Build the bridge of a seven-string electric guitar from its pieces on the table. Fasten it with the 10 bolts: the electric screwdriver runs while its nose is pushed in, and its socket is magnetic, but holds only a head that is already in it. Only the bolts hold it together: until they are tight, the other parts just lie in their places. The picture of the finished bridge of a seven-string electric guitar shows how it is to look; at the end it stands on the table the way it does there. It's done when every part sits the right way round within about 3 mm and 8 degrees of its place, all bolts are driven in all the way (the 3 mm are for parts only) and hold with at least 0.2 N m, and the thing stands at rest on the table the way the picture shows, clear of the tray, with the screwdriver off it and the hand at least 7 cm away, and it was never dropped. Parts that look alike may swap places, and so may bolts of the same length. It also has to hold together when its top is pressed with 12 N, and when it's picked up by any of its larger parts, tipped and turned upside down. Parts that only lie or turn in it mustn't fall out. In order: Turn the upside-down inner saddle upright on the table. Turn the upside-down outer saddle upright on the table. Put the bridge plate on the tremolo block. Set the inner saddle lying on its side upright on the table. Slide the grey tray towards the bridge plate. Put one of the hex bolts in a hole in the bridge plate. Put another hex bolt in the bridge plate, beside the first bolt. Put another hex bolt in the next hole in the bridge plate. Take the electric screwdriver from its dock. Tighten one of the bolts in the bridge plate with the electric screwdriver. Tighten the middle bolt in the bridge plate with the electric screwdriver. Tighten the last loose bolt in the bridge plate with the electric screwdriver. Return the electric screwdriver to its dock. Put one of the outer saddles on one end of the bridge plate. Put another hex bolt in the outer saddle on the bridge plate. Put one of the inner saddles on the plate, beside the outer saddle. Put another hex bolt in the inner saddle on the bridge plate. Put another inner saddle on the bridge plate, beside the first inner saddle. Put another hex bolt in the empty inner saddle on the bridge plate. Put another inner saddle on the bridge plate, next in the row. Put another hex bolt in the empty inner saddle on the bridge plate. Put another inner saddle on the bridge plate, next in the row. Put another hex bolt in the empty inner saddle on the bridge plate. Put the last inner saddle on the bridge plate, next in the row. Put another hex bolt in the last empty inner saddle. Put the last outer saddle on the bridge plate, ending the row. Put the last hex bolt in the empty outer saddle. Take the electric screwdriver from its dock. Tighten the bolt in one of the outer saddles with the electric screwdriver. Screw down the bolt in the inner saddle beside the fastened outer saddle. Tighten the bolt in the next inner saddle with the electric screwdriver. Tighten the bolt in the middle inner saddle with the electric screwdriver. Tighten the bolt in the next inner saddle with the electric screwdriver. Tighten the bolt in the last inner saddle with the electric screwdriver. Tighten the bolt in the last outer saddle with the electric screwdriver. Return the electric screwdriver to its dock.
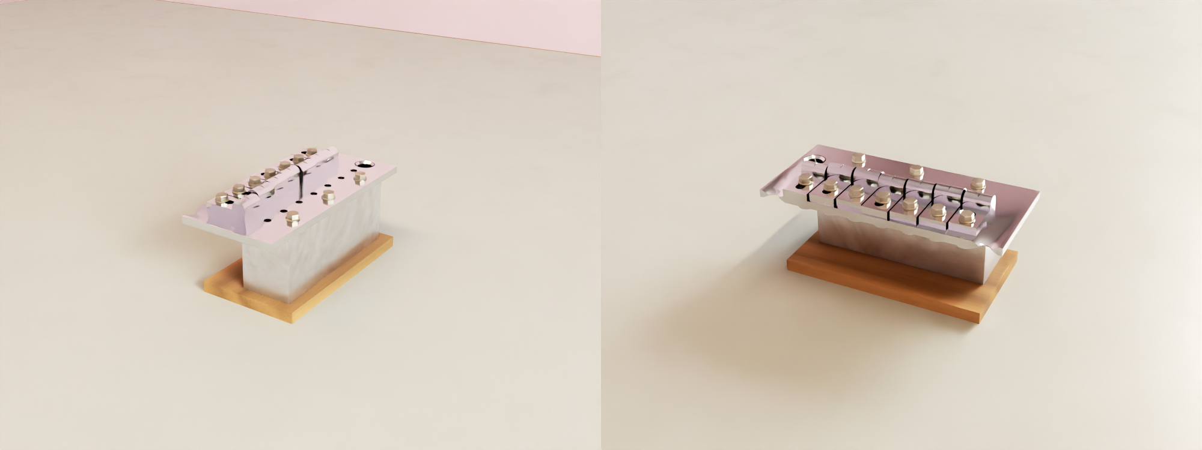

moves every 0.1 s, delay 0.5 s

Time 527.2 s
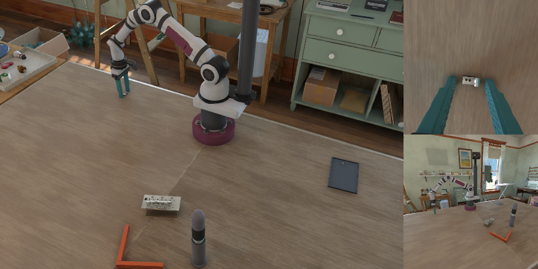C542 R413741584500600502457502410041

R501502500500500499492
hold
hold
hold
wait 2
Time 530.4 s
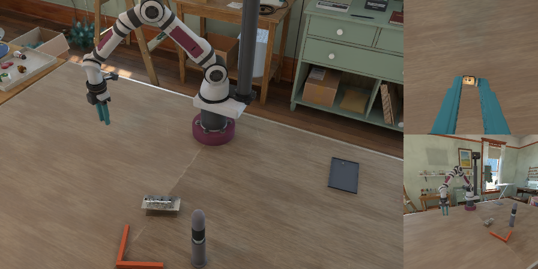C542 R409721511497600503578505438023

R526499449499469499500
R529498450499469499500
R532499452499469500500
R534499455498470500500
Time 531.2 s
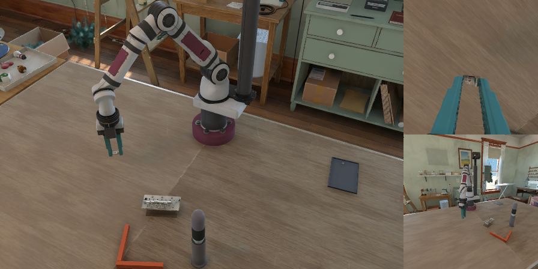C542 R425719469496600500598504518023

R542504464499470499500
R545504464499470500500
R547505466499470499500
R547507470499472499500
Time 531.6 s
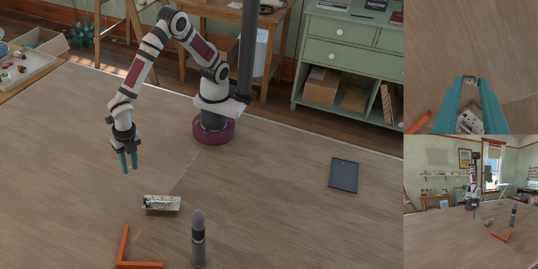C542 R441719448495600498577505564023

R541508477500477499500
R532509483500482498500
R521510489501489498500
R512511494501494499500
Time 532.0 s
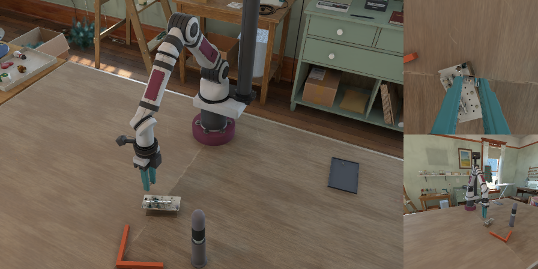C542 R458720431496600496541505591023

R505507497
hold
hold
hold
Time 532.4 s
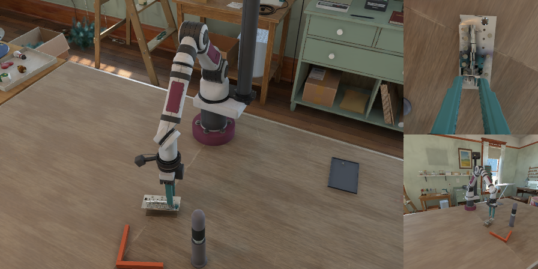C542 R474724421498600496511504599023

hold
hold
hold
hold
hold
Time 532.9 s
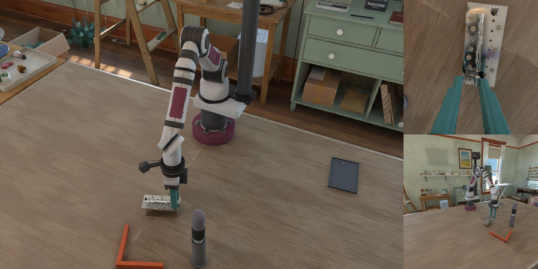C542 R476726420499600497508503600023

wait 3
R500502501
R500504501
R500506501
R500507501
R500506501
R500504500
R500502500
hold
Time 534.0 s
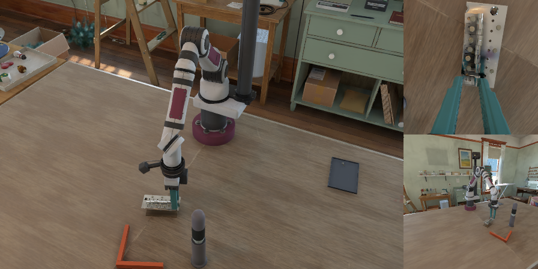C542 R476728420499600497508503600023

hold
hold
hold
hold
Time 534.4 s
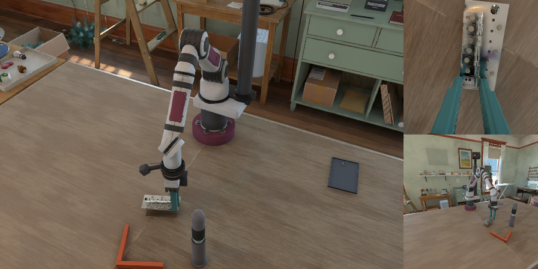C542 R476730421499600497508503600023

hold
R499501500
R499503500
R499504500
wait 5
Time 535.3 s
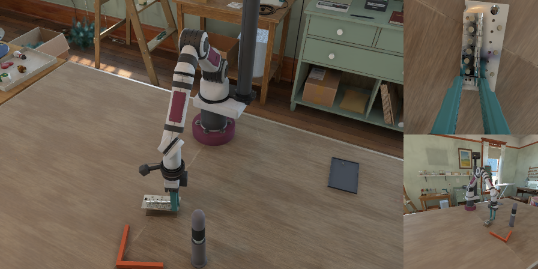C542 R475730421499600497508503600023

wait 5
R501503500500500500514
R501503500500500500507
hold
hold
hold
R500498499
R500491499
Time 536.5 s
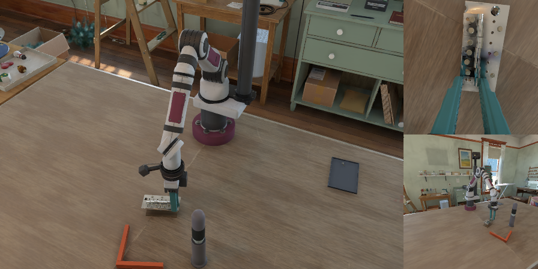C542 R475730420499600497508503600023

R506481498499500500500
R516474496498501500485
R530476495498504500500
R544483497499508499500
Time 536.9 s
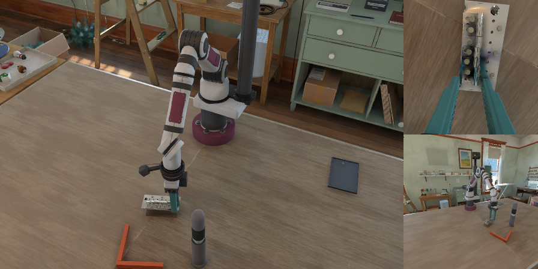C542 R475730421499600498508502600030

R553489499500511499500
R556494500500512498500
R556497501501513498500
R556498503501513498500
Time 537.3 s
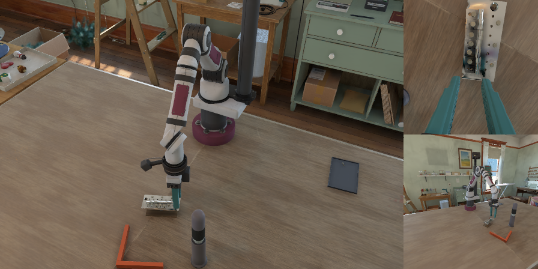C542 R477725420499600497508504600030

R556498504501513498500
R556499505501512498500
R555500507501512498500
R554501510501512498500
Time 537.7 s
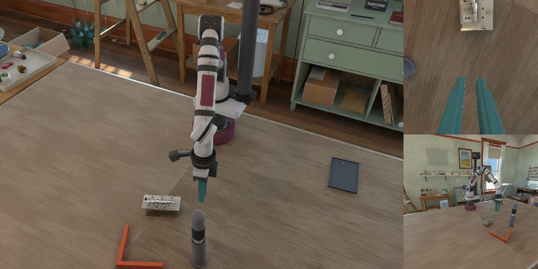C542 R497718419498600495520506598015

R553503513501513498500
R553505515500513498500
R554504517500512498500
R554503518501512499500
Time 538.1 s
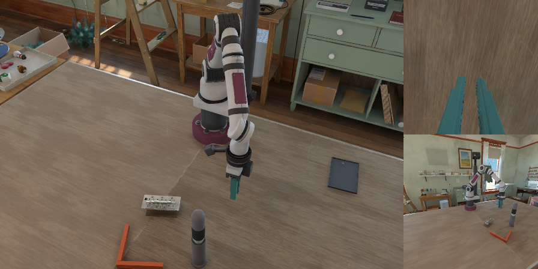C542 R521717420498600496539505592015

R554502520501512499500
R552502522500512498500
R550503525500513498500
R549503527501513498500
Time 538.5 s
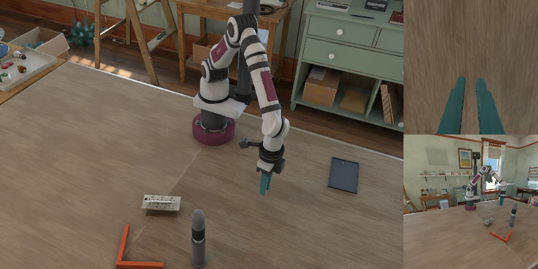C542 R547718426498600497557504582015

R550504528501512498500
R548507528500512498500
R547509529500513498500
R547511531500513498500
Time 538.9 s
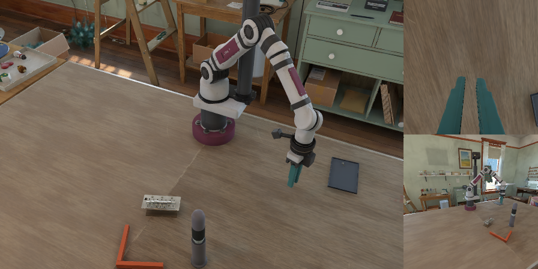C542 R568718434498600497569504572015

R544513531501513498500
R541513531501513498500
R539514531501512498500
R537517532501510498500
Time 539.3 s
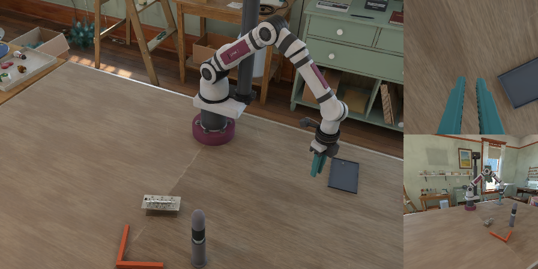C542 R592720447499600497583503556015

R530519530501508499500
R522519525501506499500
R514518517501503500500
R507515510
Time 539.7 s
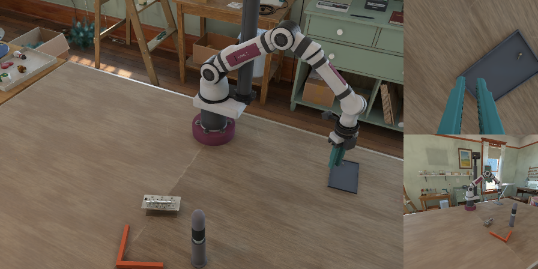C542 R609725458499600497591502541015

R502510505
hold
hold
hold
